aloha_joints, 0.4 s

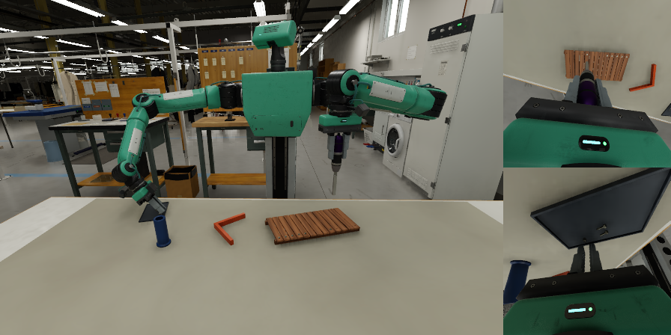R joints 84 67 -121 82 -47 60 69, 511 -440 27, -14 54 -83, -97 -24 0, 10. L joints 83 47 -73 108 89 -103 76, 560 227 292, 0 0 -100, 28 -96 0, 29. Torso joints 649. Base. Camera 1316 118 515, -92 -20 -33, -19 98 -4
[1.449, 0.820, -1.272, 1.877, 1.549, -1.792, 1.326, 0.27, 1.467, 1.164, -2.109, 1.433, -0.820, 1.047, 1.198, 0.09, 0.649, 0.000, 0.000, 0.000]

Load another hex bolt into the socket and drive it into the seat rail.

[1.450, 0.820, -1.271, 1.877, 1.550, -1.793, 1.326, 0.00, 1.458, 1.159, -2.108, 1.424, -0.816, 1.041, 1.190, 0.09, 0.649, 0.000, 0.000, 0.000]
